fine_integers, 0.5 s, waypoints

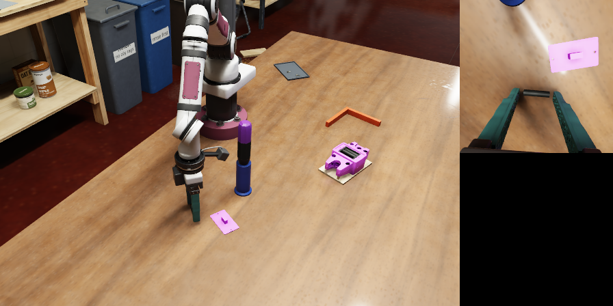R 158 -380 780, 0 0 -100, 75 -66 0, 54. Camera 630 -968 1528, -42 68 -61, 85 53 0
15848,-38011,77995,-28595,-12906,39,5381

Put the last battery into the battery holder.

15846,-38019,77995,-28624,-12897,52,3381
